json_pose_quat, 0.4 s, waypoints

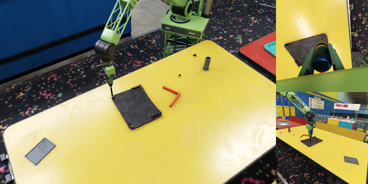R 990 -154 945, 1 -1 -100, -61 -79 0, 36. Base. Camera 1854 472 1971, -61 -31 -73, -42 91 -3
{"arm": {"position": [0.990, -0.154, 0.945], "rotation": [0.002, 0.946, -0.325, 0.006], "gripper": 0.036}, "base": [0.000, 0.000, 0.000]}

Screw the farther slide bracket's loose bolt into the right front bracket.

{"arm": {"position": [0.988, -0.153, 0.943], "gripper": 0.000}}
